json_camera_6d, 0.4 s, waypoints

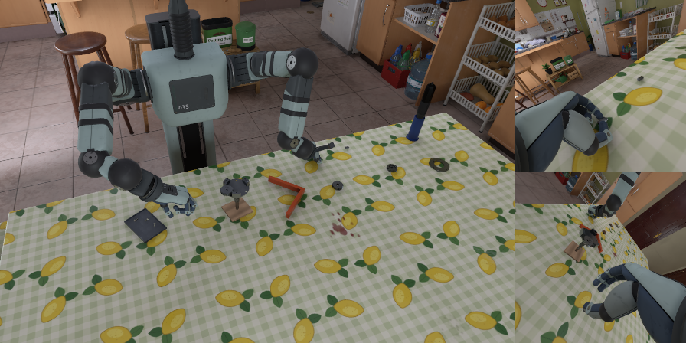R -205 107 956, -1 73 68, 95 -20 23, 30, tips 12 18 105, 20 61 106, 5 61 105, -8 34 56. L 230 -44 1347, 50 59 63, 13 67 -73, 0, tips 14 -31 89, 15 -49 91, 5 -37 55, -8 -36 48. Base. Camera 882, 1 -74 -68
{"right": {"position": [-0.205, 0.107, 0.956], "rotation": [-0.311, -0.651, 0.693, 0.951, -0.204, 0.235], "gripper": 0.030, "thumb": [0.012, 0.018, 0.105], "index": [0.020, 0.061, 0.106], "middle": [0.005, 0.061, 0.105], "ring": [-0.008, 0.034, 0.056]}, "left": {"position": [0.230, -0.044, 1.347], "rotation": [0.853, -0.451, -0.263, 0.132, 0.674, -0.727], "gripper": 0.000, "thumb": [0.014, -0.031, 0.089], "index": [0.015, -0.049, 0.091], "middle": [0.005, -0.037, 0.055], "ring": [-0.008, -0.036, 0.048]}, "base": [0.000, 0.000, 0.000]}

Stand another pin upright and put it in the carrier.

{"right": {"position": [-0.205, 0.107, 0.956], "rotation": [-0.310, -0.651, 0.693, 0.951, -0.204, 0.234], "gripper": 0.030, "thumb": [0.012, 0.018, 0.104], "index": [0.020, 0.061, 0.106], "middle": [0.005, 0.060, 0.106], "ring": [-0.008, 0.034, 0.056]}, "left": {"position": [0.228, -0.046, 1.344], "rotation": [0.958, -0.275, -0.077, 0.133, 0.669, -0.731], "gripper": 0.000, "thumb": [0.015, -0.034, 0.088], "index": [0.015, -0.046, 0.090], "middle": [0.005, -0.038, 0.055], "ring": [-0.008, -0.035, 0.049]}, "base": [0.000, 0.000, 0.000]}
